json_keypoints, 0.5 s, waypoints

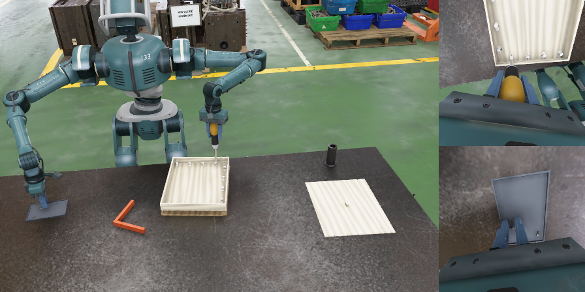R 486 -377 21, 0 0 -100, 98 22 0, 14. L 314 326 174, 2 -1 -100, -42 -91 0, 36. Base. Camera 1708 281 1035, -84 4 -55, 7 100 -4
{"right": {"points": [486.0, -376.3, 140.8, 469.7, -380.4, 20.8, 503.0, -372.9, 20.9]}, "left": {"points": [311.1, 327.6, 293.6, 301.9, 300.9, 173.6, 325.4, 351.6, 173.6]}, "base": [0.0, 0.0, 0.000]}

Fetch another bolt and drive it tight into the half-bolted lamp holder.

{"right": {"points": [486.0, -374.4, 132.8, 473.2, -377.7, 12.8, 499.8, -371.7, 12.9]}, "left": {"points": [311.6, 327.8, 287.6, 309.5, 317.1, 167.7, 317.8, 335.5, 167.6]}, "base": [0.0, 0.1, 0.000]}
